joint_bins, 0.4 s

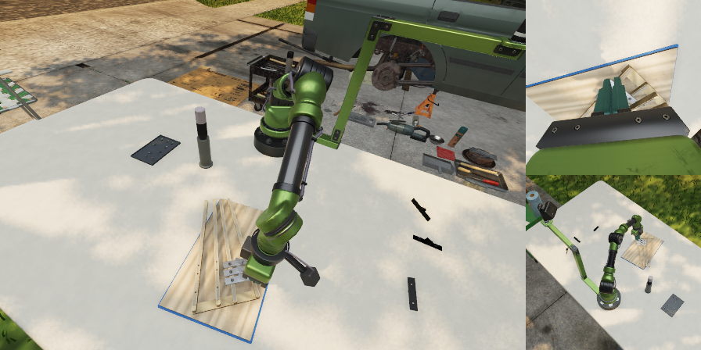R joints -35 56 -22 64 -8 77 78, 512 198 41, 1 -10 -100, 99 10 0, 6. Camera 721 275 562, -66 -29 -69, -47 88 8

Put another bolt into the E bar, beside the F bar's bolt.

128 128 128 130 129 126 128 0
